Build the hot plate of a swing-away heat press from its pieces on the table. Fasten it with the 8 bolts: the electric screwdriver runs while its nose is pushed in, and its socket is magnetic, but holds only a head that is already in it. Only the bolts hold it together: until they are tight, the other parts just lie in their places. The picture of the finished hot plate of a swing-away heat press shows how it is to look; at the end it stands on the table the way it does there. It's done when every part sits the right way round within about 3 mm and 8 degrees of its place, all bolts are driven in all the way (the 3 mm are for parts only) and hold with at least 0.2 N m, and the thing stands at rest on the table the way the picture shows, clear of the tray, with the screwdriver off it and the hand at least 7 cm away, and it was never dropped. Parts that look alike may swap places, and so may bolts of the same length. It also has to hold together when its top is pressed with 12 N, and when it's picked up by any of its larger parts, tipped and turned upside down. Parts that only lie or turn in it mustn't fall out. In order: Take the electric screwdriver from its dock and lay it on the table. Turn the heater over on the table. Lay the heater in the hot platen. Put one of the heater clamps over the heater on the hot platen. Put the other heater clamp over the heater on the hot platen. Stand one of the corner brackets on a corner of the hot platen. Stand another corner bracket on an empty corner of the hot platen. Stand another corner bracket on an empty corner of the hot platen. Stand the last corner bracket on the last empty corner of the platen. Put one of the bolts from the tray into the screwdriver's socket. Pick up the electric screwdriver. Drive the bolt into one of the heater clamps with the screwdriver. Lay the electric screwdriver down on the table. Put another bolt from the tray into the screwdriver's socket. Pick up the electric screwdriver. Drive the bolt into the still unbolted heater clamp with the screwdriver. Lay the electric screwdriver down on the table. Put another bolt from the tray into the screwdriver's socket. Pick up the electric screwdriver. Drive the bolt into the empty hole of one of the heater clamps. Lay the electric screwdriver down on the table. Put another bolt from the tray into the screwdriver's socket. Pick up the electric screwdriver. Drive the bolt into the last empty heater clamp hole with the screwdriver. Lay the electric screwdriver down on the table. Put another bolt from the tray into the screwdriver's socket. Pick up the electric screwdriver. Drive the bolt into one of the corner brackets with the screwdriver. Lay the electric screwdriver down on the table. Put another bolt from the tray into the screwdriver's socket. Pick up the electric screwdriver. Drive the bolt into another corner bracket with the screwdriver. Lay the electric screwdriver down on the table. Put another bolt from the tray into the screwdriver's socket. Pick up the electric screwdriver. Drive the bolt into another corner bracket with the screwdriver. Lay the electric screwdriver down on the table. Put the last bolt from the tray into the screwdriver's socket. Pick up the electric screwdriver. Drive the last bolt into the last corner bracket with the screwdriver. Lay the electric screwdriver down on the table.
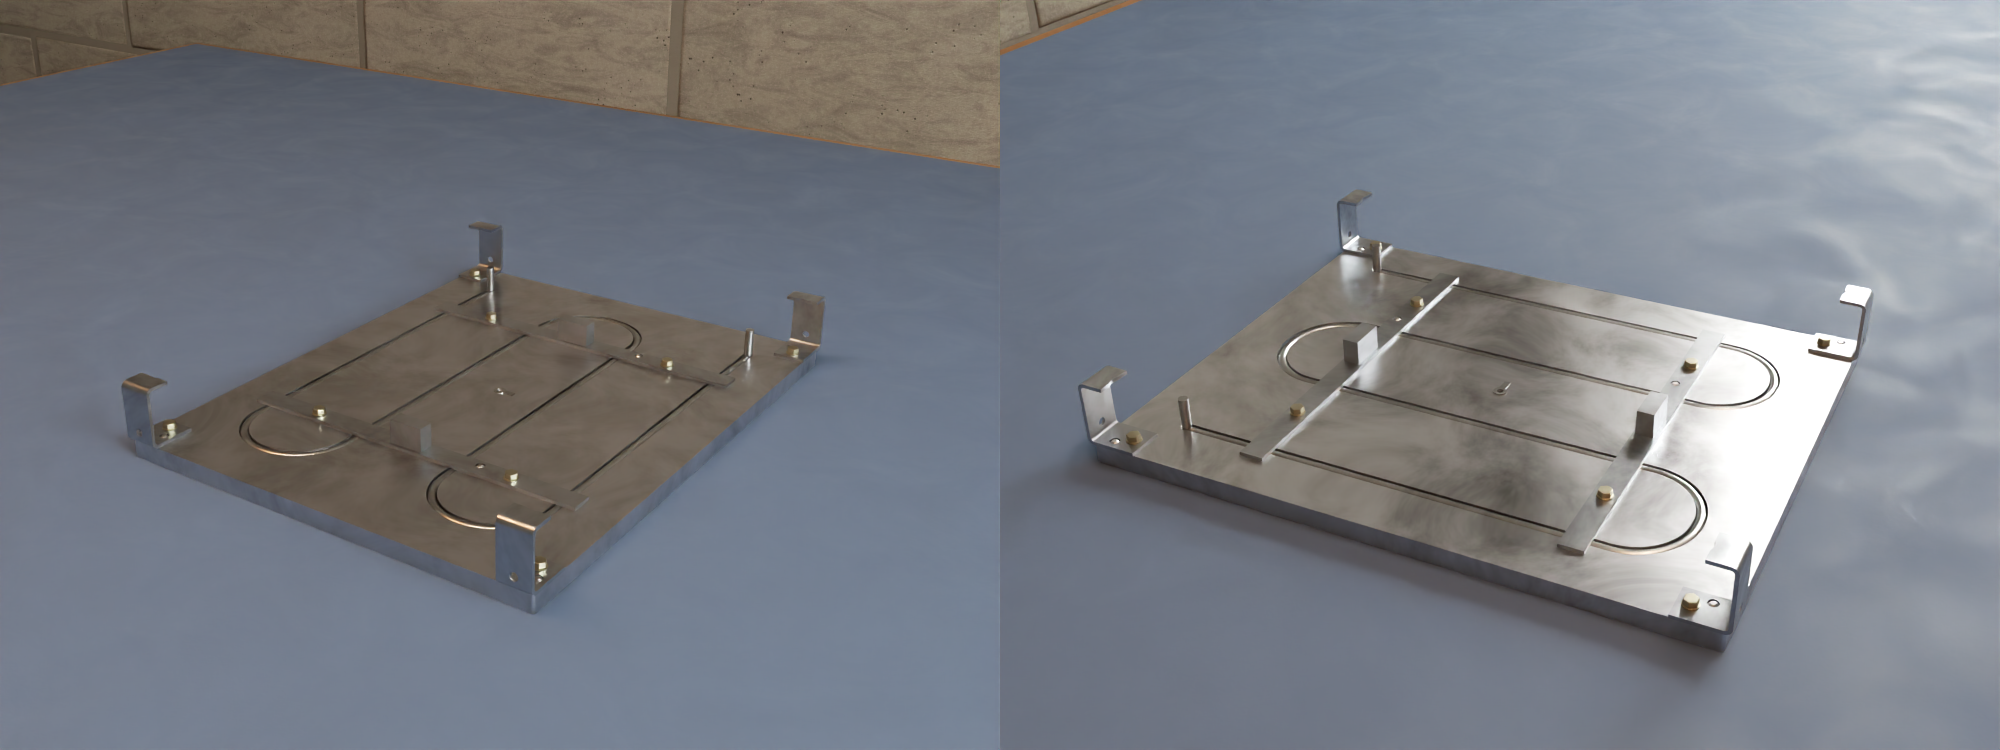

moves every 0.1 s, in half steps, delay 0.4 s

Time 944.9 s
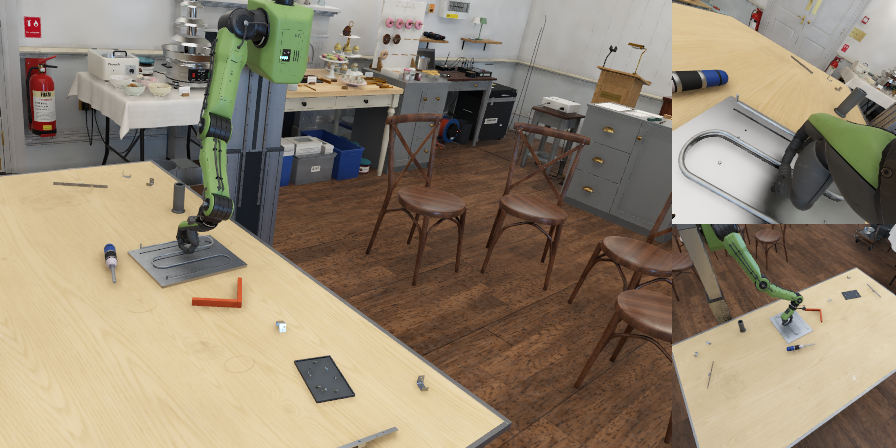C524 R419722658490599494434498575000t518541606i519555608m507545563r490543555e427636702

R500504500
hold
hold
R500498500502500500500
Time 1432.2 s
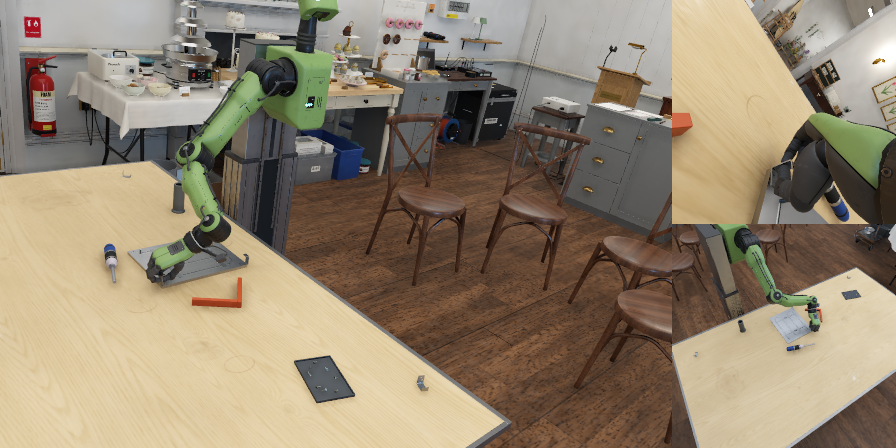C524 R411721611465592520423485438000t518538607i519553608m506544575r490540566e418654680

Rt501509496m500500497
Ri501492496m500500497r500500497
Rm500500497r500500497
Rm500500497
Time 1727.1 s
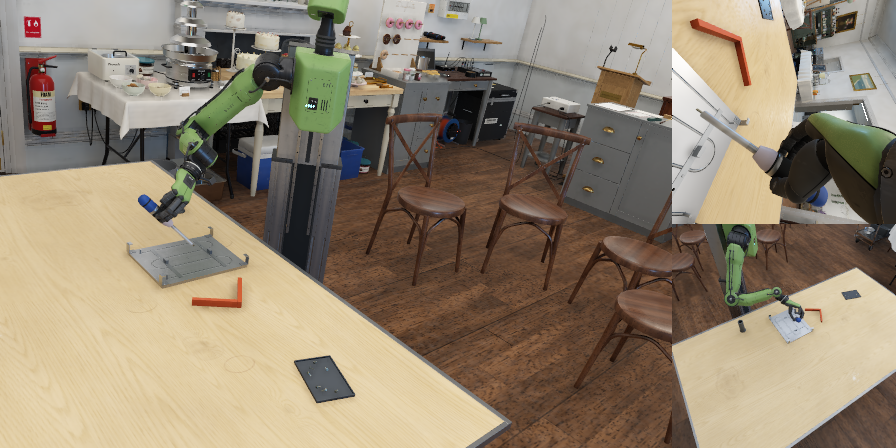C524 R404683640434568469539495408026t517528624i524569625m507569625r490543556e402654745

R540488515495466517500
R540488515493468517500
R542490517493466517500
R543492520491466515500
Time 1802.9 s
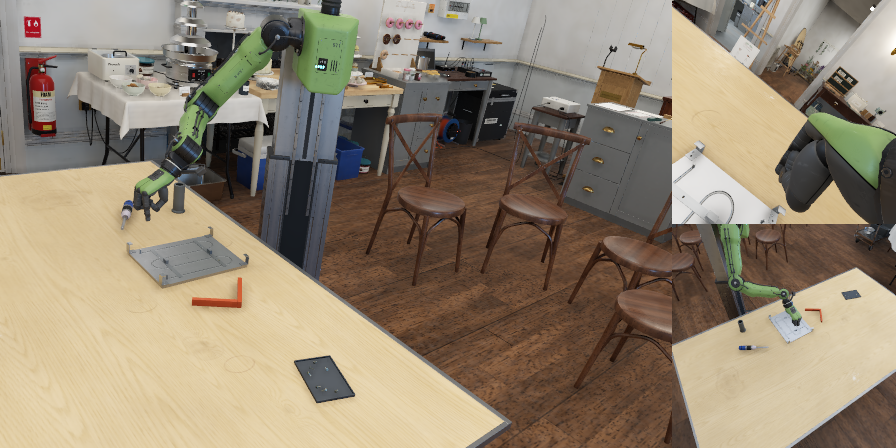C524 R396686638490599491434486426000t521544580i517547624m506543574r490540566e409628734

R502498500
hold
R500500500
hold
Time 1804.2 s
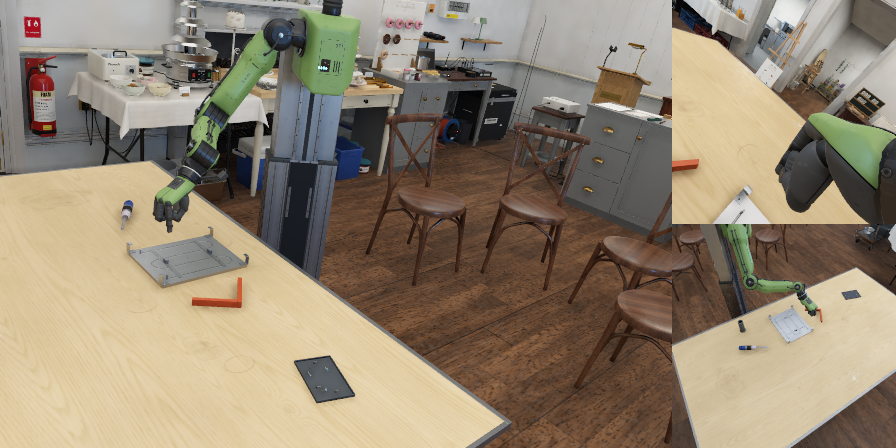C524 R420682612493599487449486415000t521544580i517547624m506543574r490540566e424632711

R528500493 B559504574
R508500499 B556503571
R491498505 B550503565
R474498508498504502500 B542502555
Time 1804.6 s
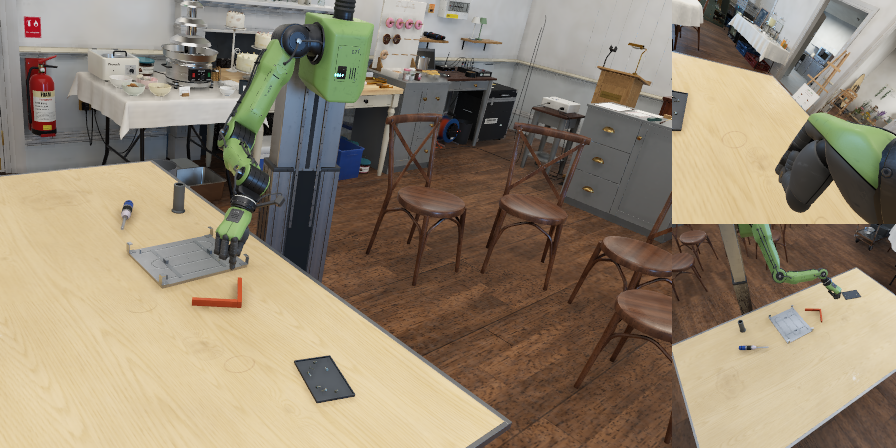C524 R471682574498599487474487404000t521544580i517547624m506543574r490540566e452634673

R460496507498508502500 B533502543
R444498507498512502500 B523501529
R434498505498514502500 B512501515
R426500506498514502500
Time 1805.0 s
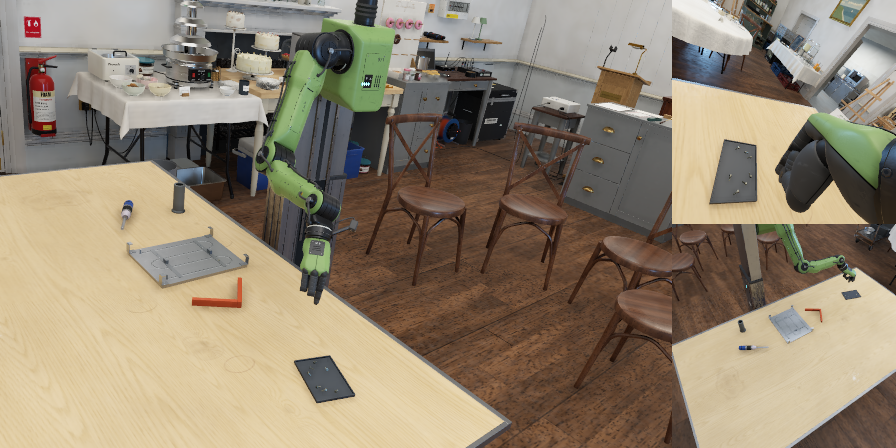C524 R521683549501599488496488401000t521544580i517548624m506543574r490540566e482634642

R434500505498512502500
R457500505498508500500
R484500501
R496500497
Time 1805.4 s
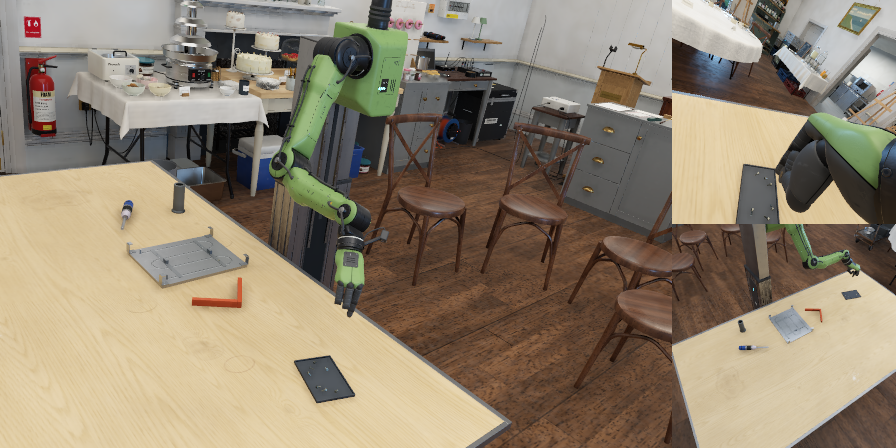C524 R535683541500599487498487401000t521544580i517547624m506543574r490540566e489633631

hold
R496500499500502500500
hold
R496498501
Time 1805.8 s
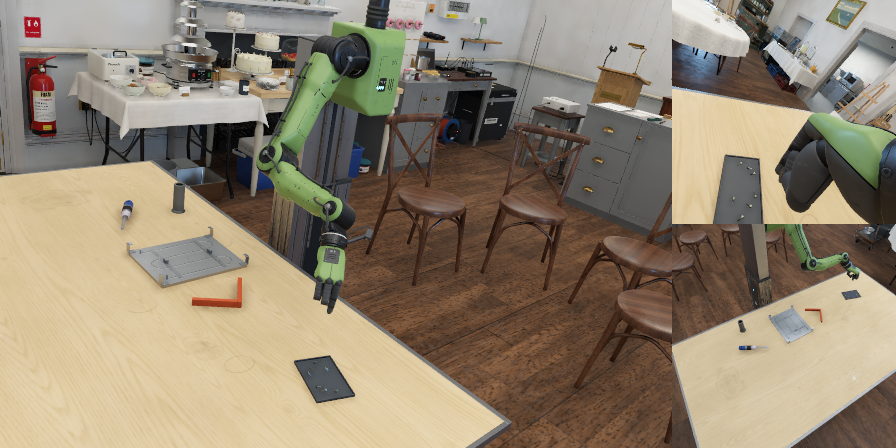C524 R524683543499599485492485401000t521544580i517547624m506543574r490540566e482631632

hold
R502502500 B500500500
R504504501
R502512500e502512500
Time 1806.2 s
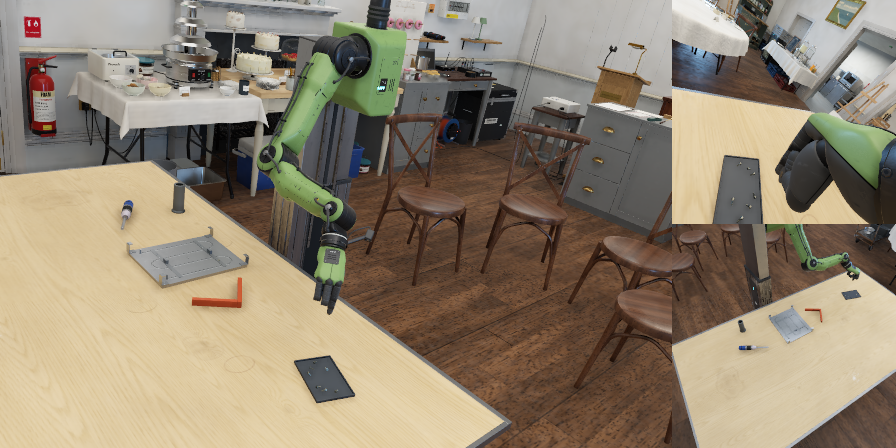C524 R524683542499599485491485401000t521544580i517547624m506543574r490540566e482631632

R500526500e500528500
R500542500e500544500
R502554500e500556500
R502562500e500564500
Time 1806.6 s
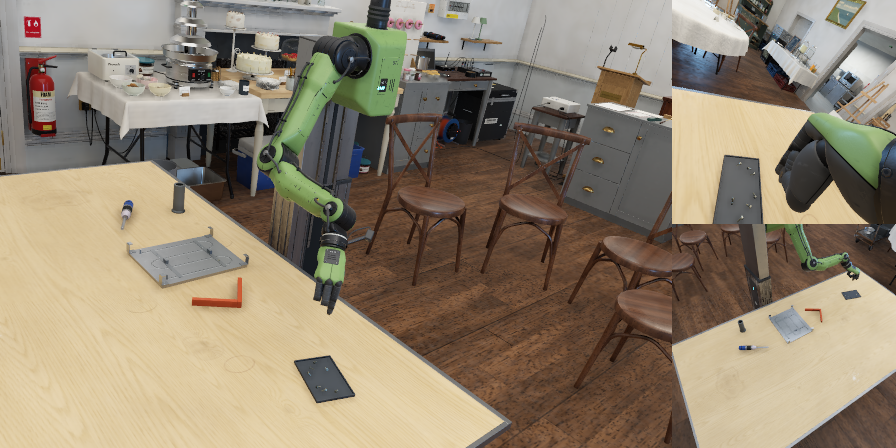C524 R525683542499599485491485401000t521544580i517547624m506543574r490540566e482631632

R502564500e498568500
R500560500e496572497
R500554500e494570497
R500544500e492564497
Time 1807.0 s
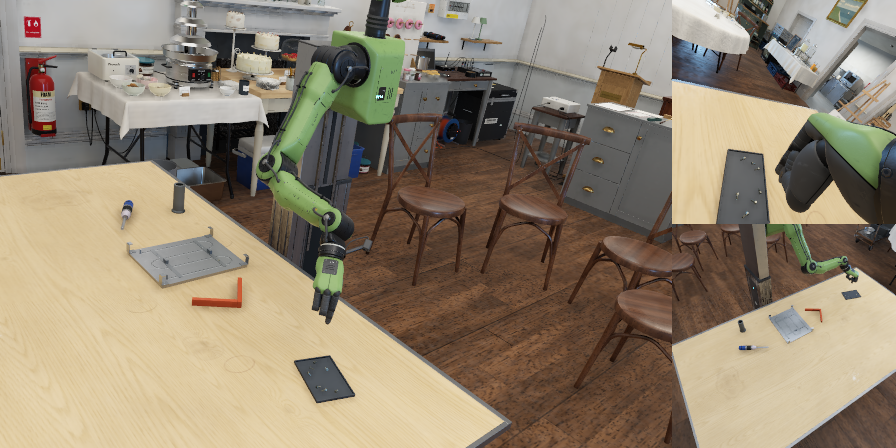C524 R524691542499599486491486401000t521544580i517547624m506543574r490540566e482638632

R502528500e492552497
R500512500e492532497
hold
hold
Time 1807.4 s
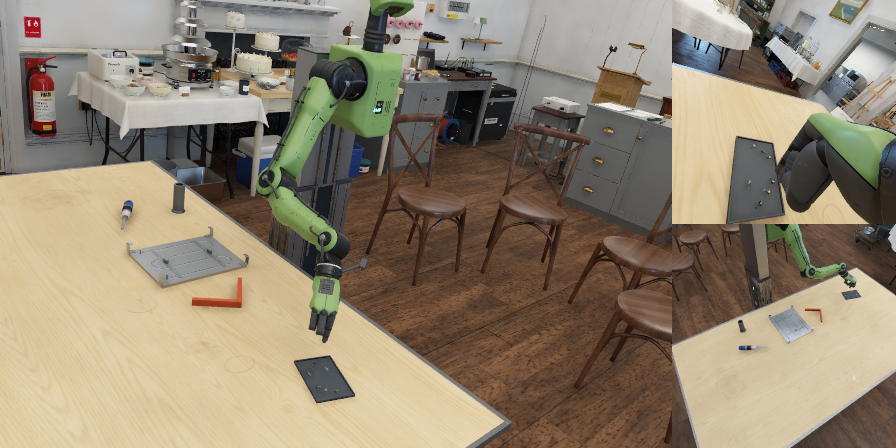C524 R524704542499599486492486401000t521544580i517547624m506543574r490540566e483649632

hold
hold
hold
hold
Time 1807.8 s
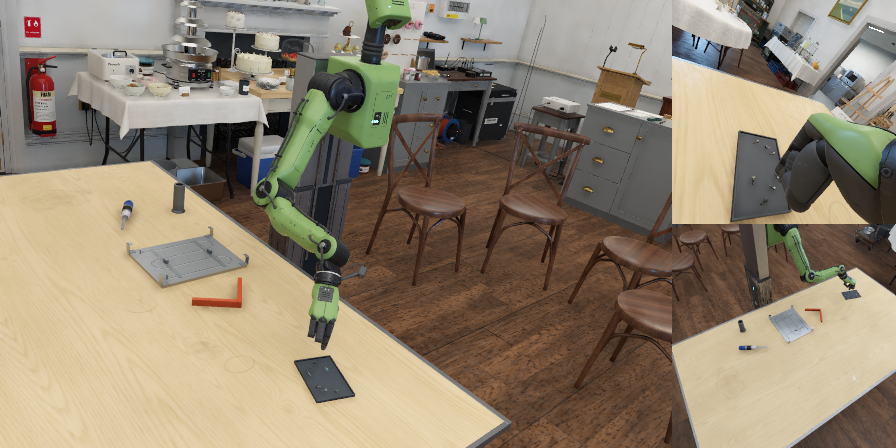C524 R524708542499599485491485401000t521544580i517547624m506543574r490540566e482656632

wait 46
R502502500
R504508499
R511516498502498498500
R517528497502496498500
R521538496505496497500
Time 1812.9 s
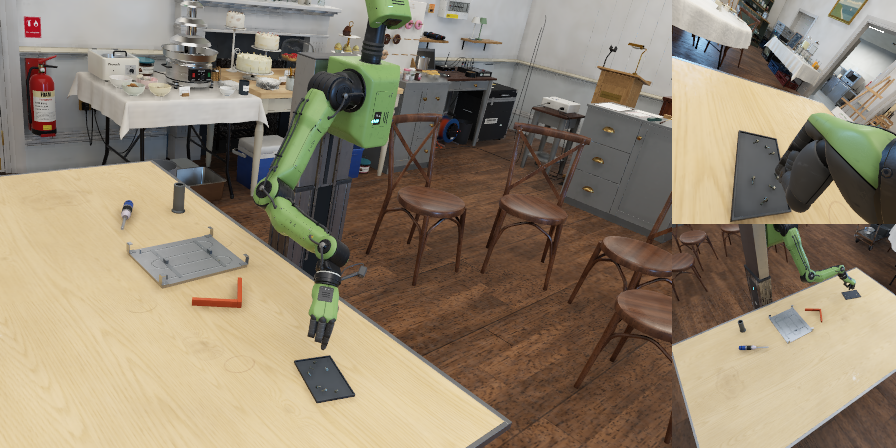C524 R524708542499599485491485401000t521544580i517547624m506543574r490540566e482655632

R523540496505496497500
R521536496505496497500
R519530497
R514522498502498498500
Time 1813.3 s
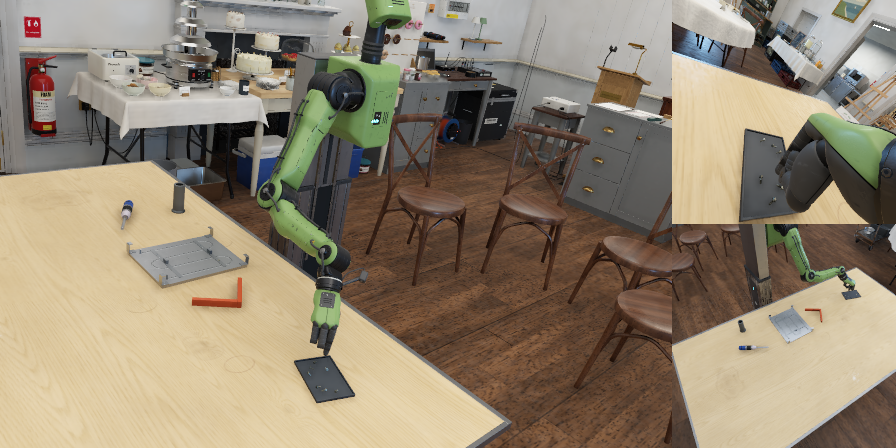C524 R527712542500599487493487401000t521544580i517547624m506543574r490540566e485657632

R508516499
R500514498
R496508499500500500500
R496502499
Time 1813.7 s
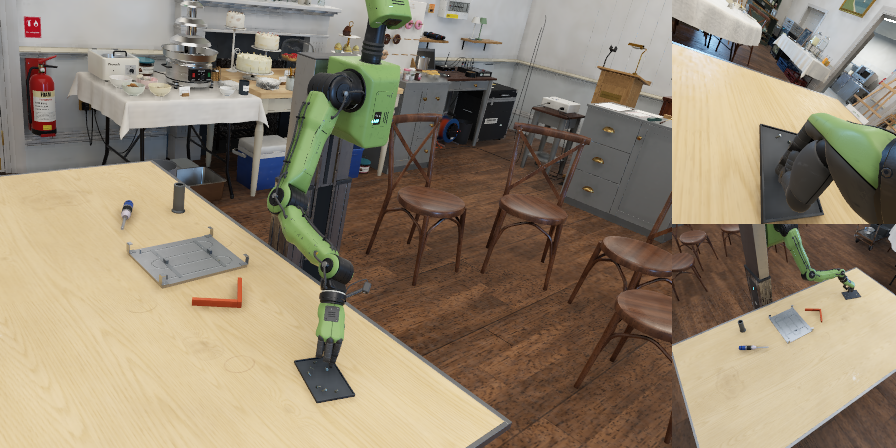C524 R531719541502599490495490401000t521544580i517547624m506543574r490540566e492658631

R494500501
R492500501i500501500
R490500498
R489500496498500500500i500500501
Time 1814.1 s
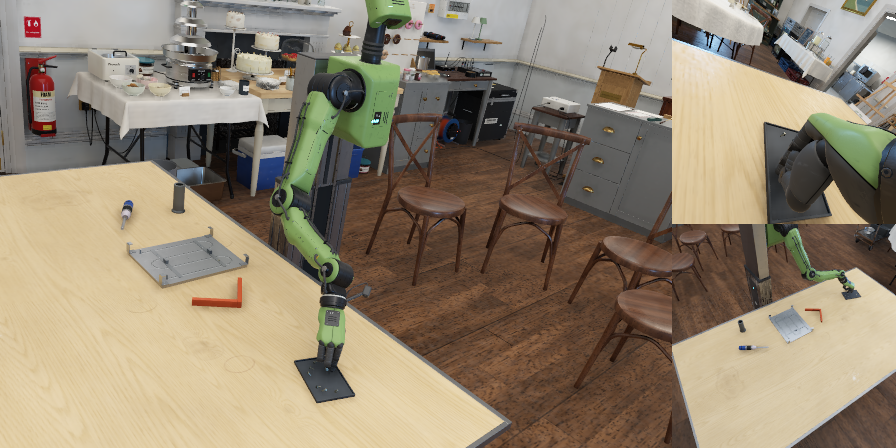C524 R532721541503599490495490401000t521544580i517547624m506543574r490540566e494659631

R489502496
R489502496500502502500i500499500
R488502498i500501500
R488500500
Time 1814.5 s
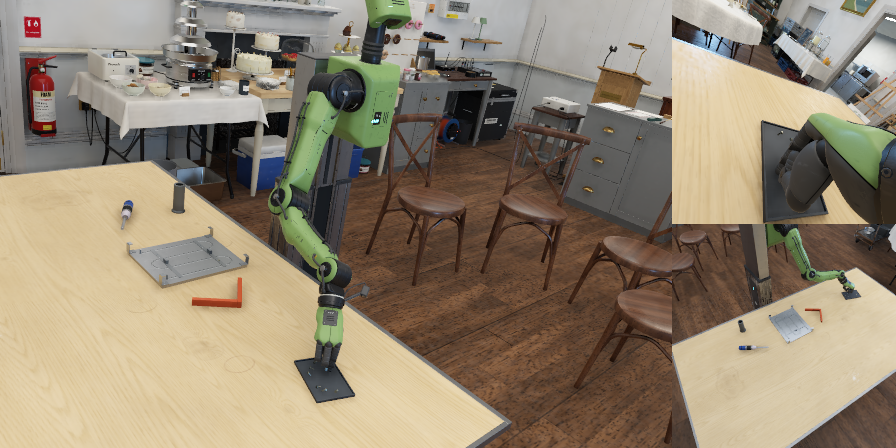C524 R530721540502599490495490401000t521544580i517547624m506543574r490540566e493658631

R487500504i499503501
R487500504498500500500
R489502504
R491502507i499502501
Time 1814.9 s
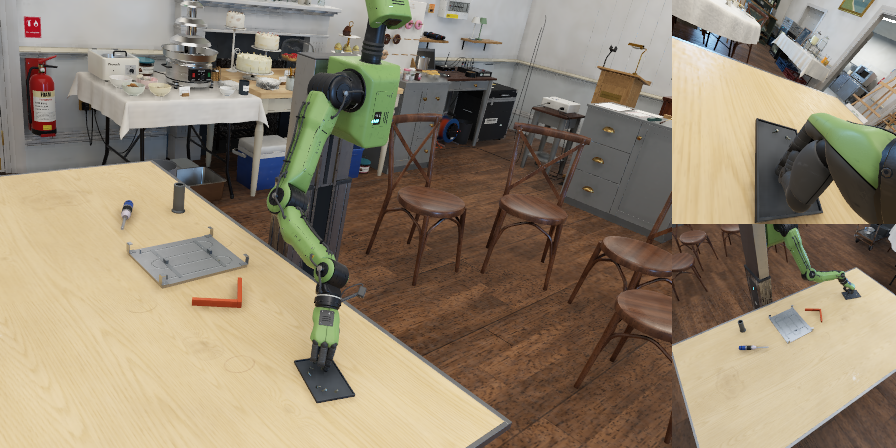C524 R528722540502599489494489401000t521544580i518546624m506543574r490540566e492658630

R490502509
R492504509
R494502511
R496502511
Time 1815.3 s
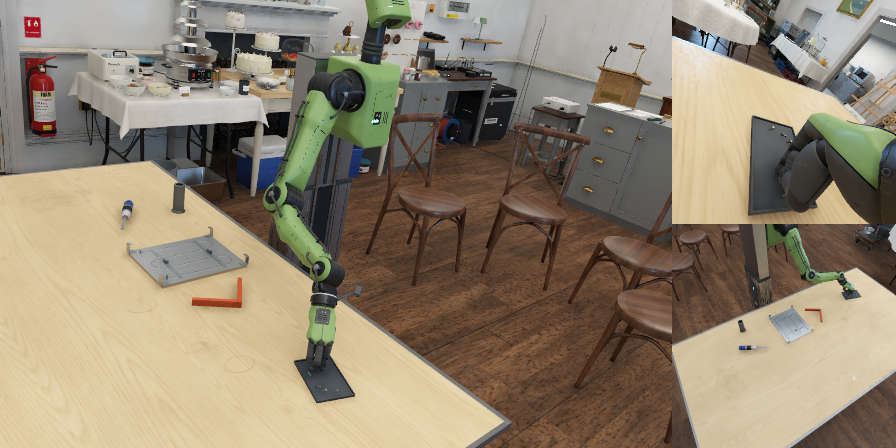C524 R525721541502599488494488401000t521544580i517548625m506543574r490540566e489658631

R499498506
R500492500500500502500
R496482497500502502500i500501500
R492474499498502502500i500501500
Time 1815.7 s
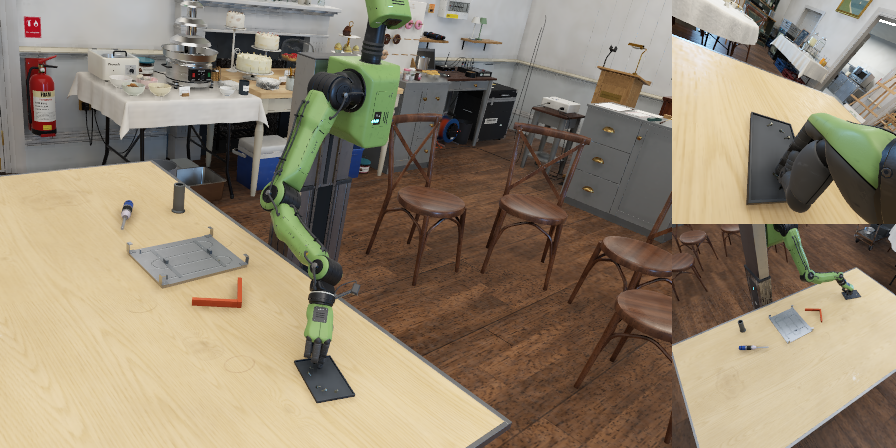C524 R524721543502599488494488401000t521544580i517548625m506543574r490540566e487658633

R486464502495502503500i500501500
R477460502495502503500
R477462502495502503500i500502501
R480470501495502503500i500502501
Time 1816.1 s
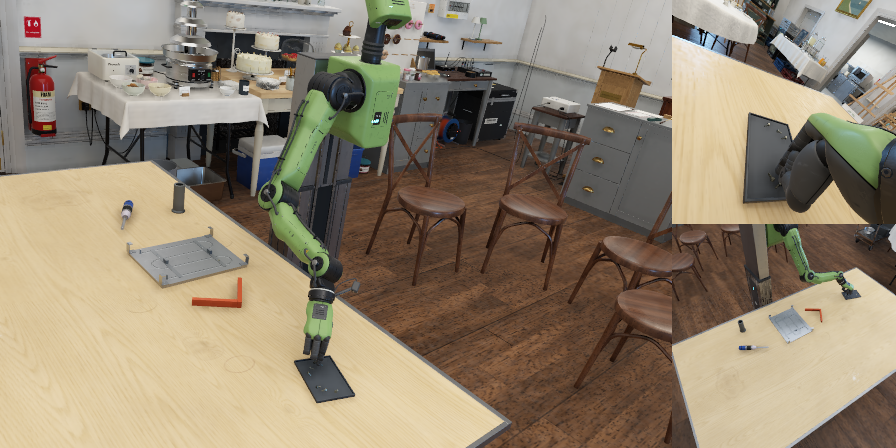C524 R523719543500599488493488401000t521544580i517547624m506543574r490540566e485658633

R490482500498502502500
hold
hold
R500500500
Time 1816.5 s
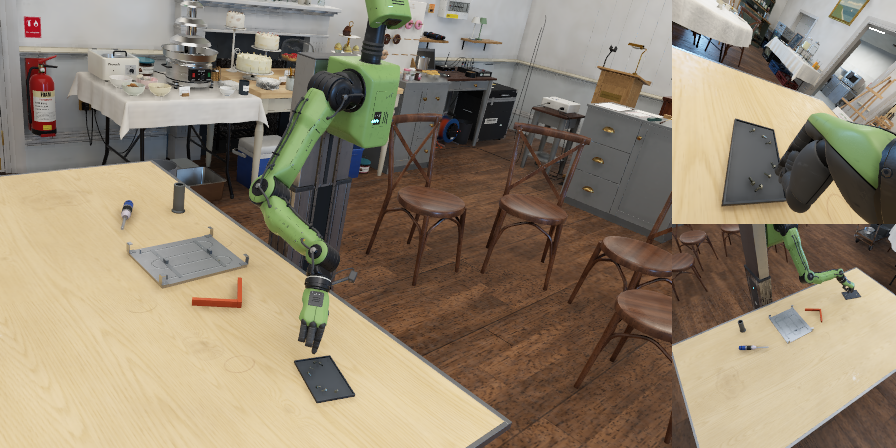C524 R519711543498599484492484402000t521544580i518547624m506543574r490540566e479655633

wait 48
Rt500500508i498509502
Rt498491529i497527504
Rt496467542i498540503
Rt495449533i499548498
Rt497455514i500536495
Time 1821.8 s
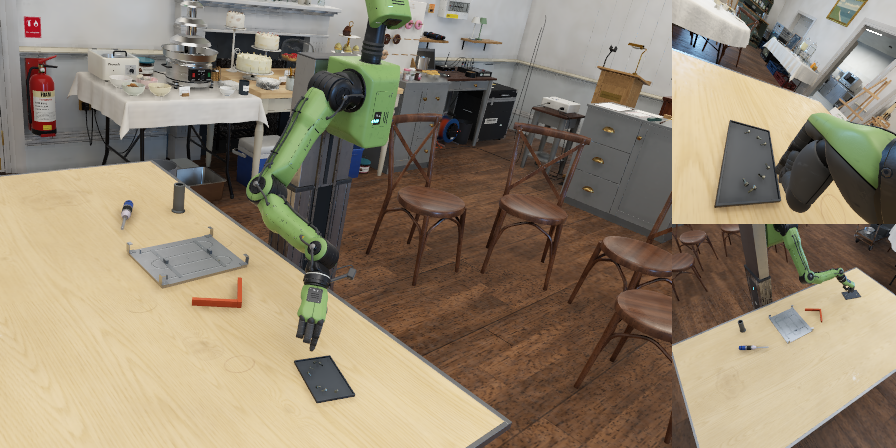C524 R518710543497599484492484402000t521544580i518548625m506543574r490540566e477654633

Rt498473500
hold
Rt500496499
hold
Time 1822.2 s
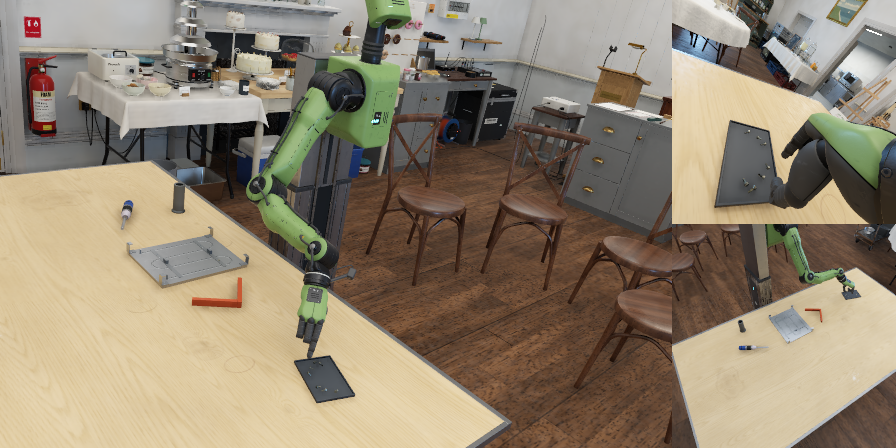C524 R518710543497599484492484402035t517515623i515587628m506543574r490540566e477654633

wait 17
R498496502t500505501i500495501
R487482506497504495500t500511501i500489501
R472468511493510491500t500512501i500488501
R452458522490514488500t500511499i500486494
R438458532492518486500t500510493i500486487
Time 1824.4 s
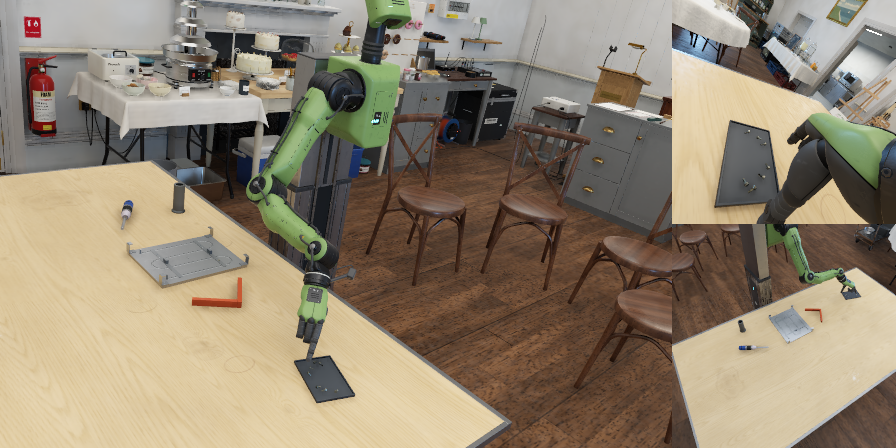C524 R518710543497599484492484402072t515488623i515606624m506543574r490540566e477654633

R429468545494520489500t500512485i501487483
R428482553498520489500t500511484i501490489
R427496557501520492500t501511489i502490495
R427506558505520493500t501512495i501490499
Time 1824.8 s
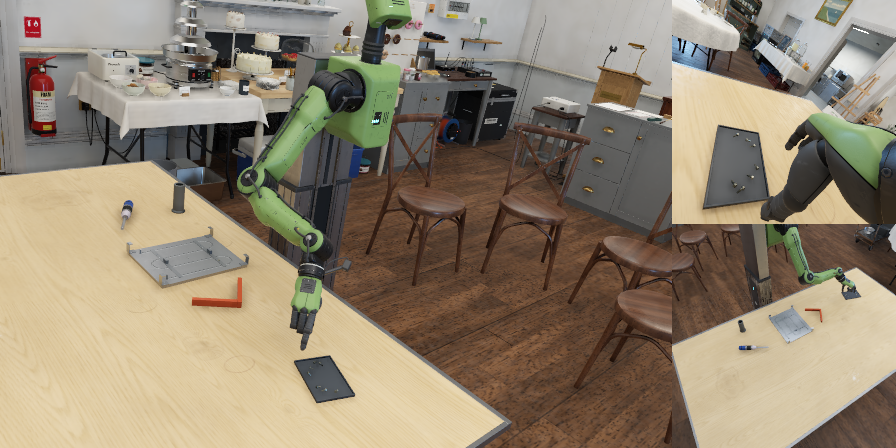C524 R513704545501598479485480403051t516501624i515590624m506543574r490540566e467649634

R427516560507520495500t501510498i501488500
R427522558507520495500t501510499i501490500
R429526557509520495500i501495500
R438526554509518495500i500497500
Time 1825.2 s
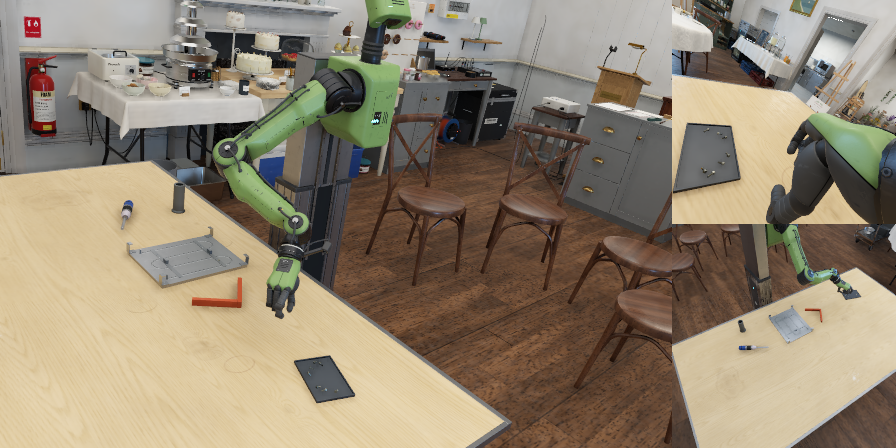C524 R498699556506597476470479407028t516516608i516574608m506543574r490540566e449632635

R452524544507516497500t500503500i500499500
R466518533504510499500t500501498i501493497m500500499r500500499
R481510519t501509495i503486493m500500497r500500497
R495502507502502500500t502516491i504483489m500500497
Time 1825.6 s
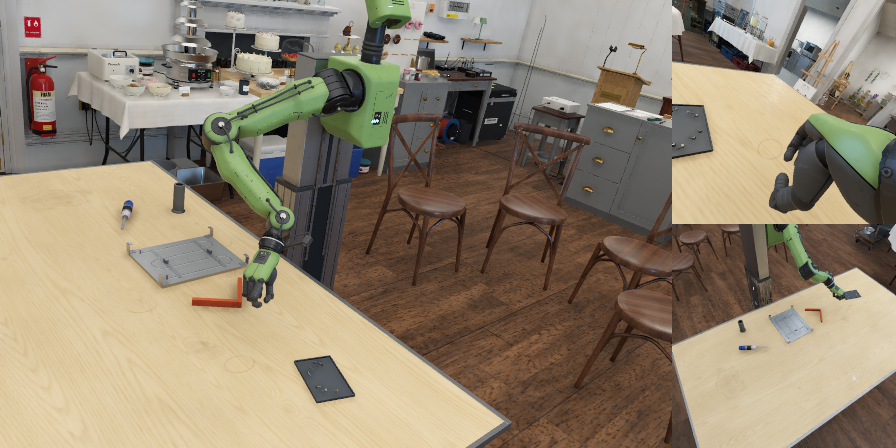C524 R483703567507598480456485411009t517529606i518562608m506543574r490540566e442616632

Rt500496502i499506503m500500499r500500499
Rt499496504m500500503r500500503
Rm500500502
Rm500500502 B502500501
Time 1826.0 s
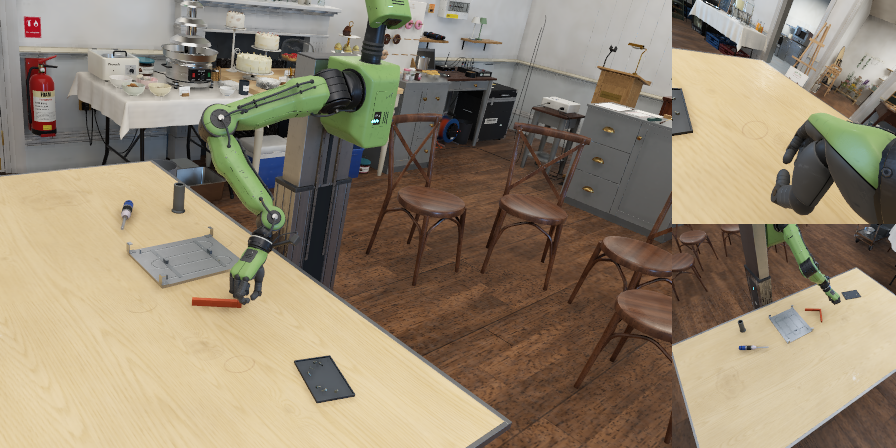C524 R476706574507598483449489414001t518533604i520554605m507543573r490540565e440611632

R504500499500498500500 B512500508
R517502493500496500500 B527500518
R537502484500494502500 B542501528
R548504482500492502500 B551502535
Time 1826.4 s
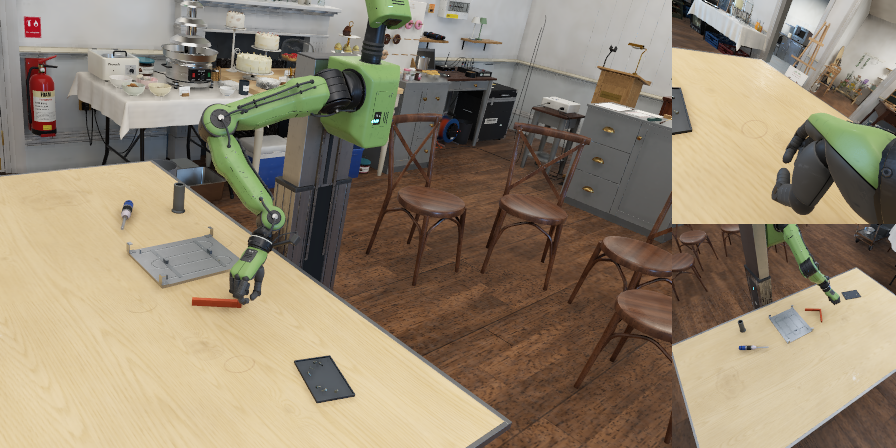C524 R476707575507598483449489415003t518533606i519559608m507543574r490540566e440611632

R543502487500492502500 B553502536
R521500496 B547501530
R493496503500500500500 B534501521
R470496509500504498500 B518500512
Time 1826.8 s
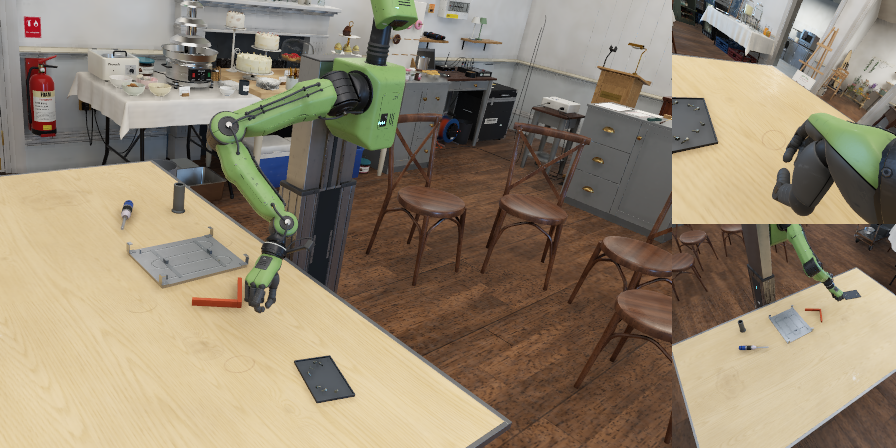C524 R492707565508598483455489412003t517534606i519560608m507543574r490540566e451615623

R460496509500508498500
R458496511500508498500
R468496509500506500500
R485498504
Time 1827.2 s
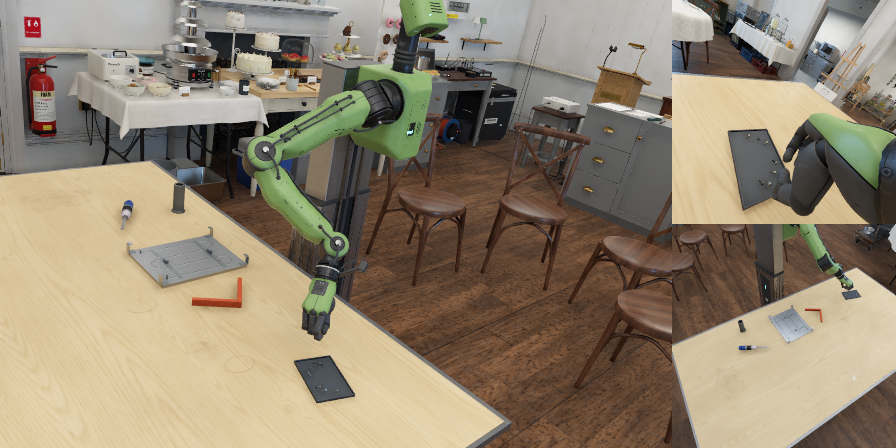C524 R525707547509598485466488407003t517534606i519560608m507543574r490540566e474620606

hold
hold
hold
hold
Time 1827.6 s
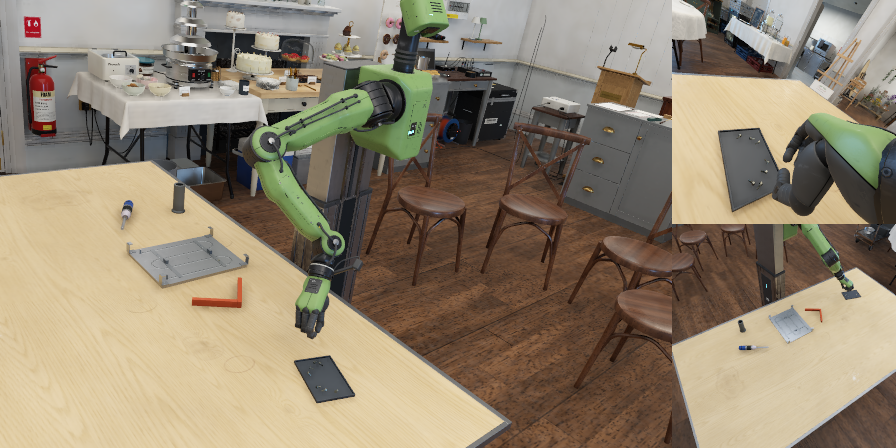C524 R519706548509598485462489408003t517534606i519560608m507543574r490540566e475612600

hold
hold
hold
hold
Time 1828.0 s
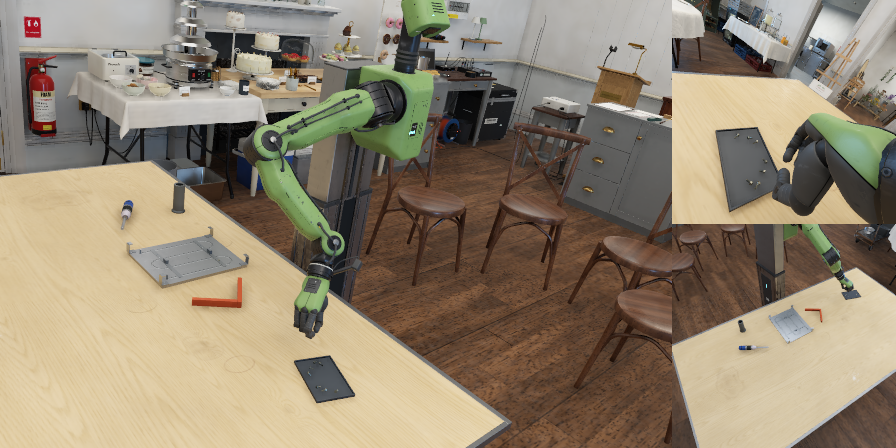C524 R518706548509598485462489408003t517534606i519560608m507543574r490540566e475611600

hold
hold
hold
hold
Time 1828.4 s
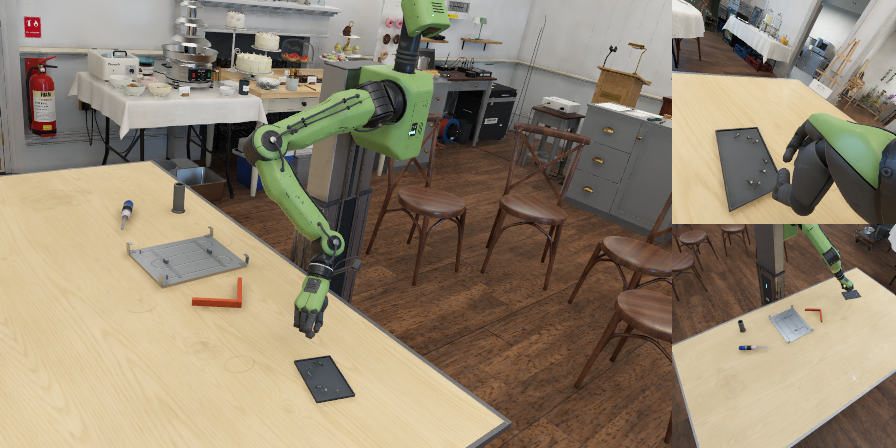C524 R518707548509598485462489408003t517534606i519560608m507543574r490540566e475611600

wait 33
R500500500
R497502493498502502500
R492508486497506506500
R491522482497510508500
R493536483500512510500
R502542488505512509500
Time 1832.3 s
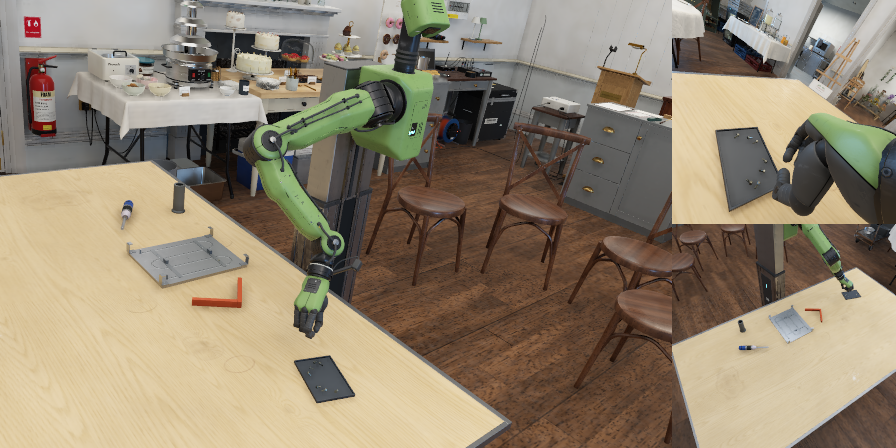C524 R518707548509598485462489408003t517534606i519560608m507543574r490540566e475611600

R515544496507510507500
R522540502509508506500
R523534506509506506500
R519526507508502503500
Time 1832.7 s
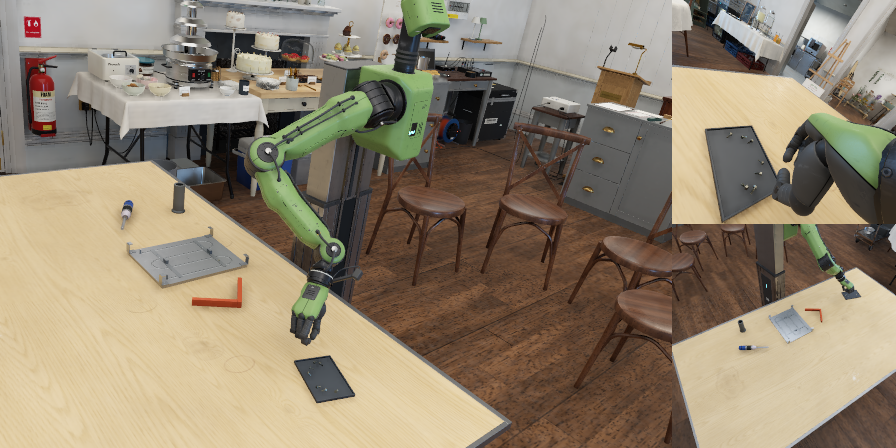C524 R516711545503599483457486411003t517534606i519560608m507543574r490540566e475623607

R517518507506500501500
R513512504504500501500
R511510504504502501500
hold
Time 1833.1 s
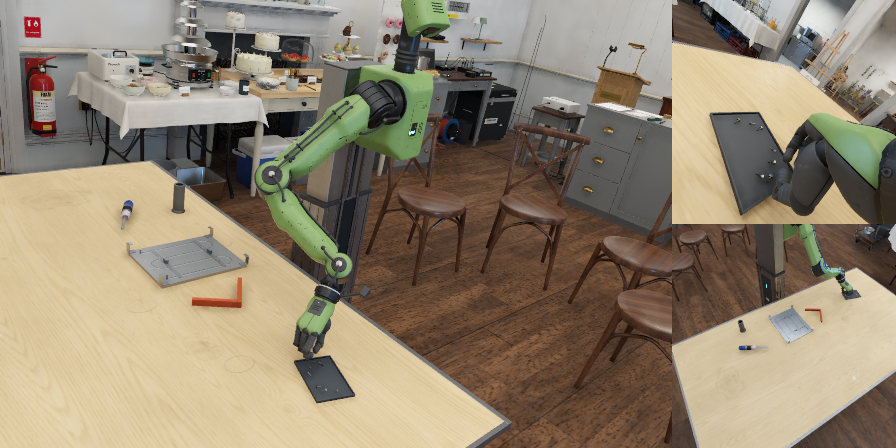C524 R520720545497599490452490413003t517534606i519560608m507543574r490540566e482639614

hold
hold
hold
hold
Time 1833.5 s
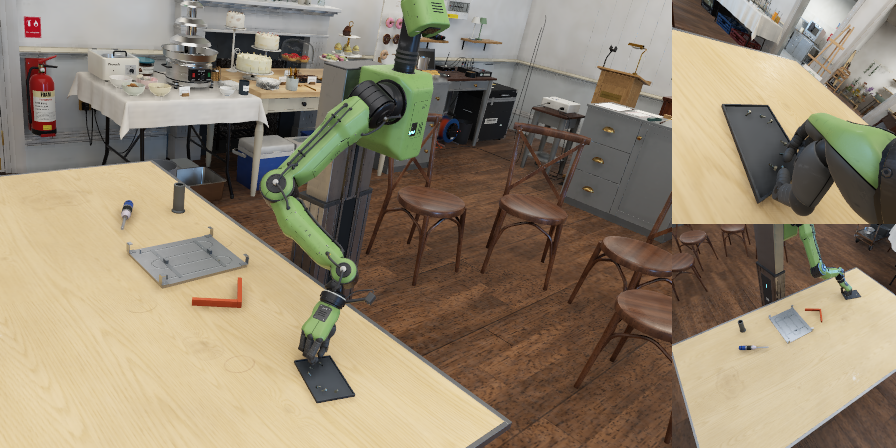C524 R523723546496600493451492413003t517534606i519560608m507543574r490540566e486644615

R502500500
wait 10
R502500498500508500500
R505500495500518500500
R508504491500522500500
R508508491500518500500
R505508495
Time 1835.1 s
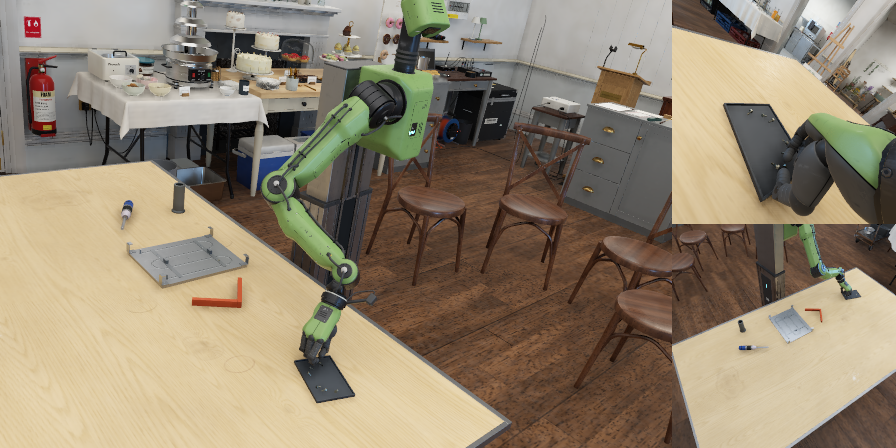C524 R523723546496600494451493413003t517534606i519560608m507543574r490540566e487645615

R505506497502502500500
R502504498
R502502498
hold
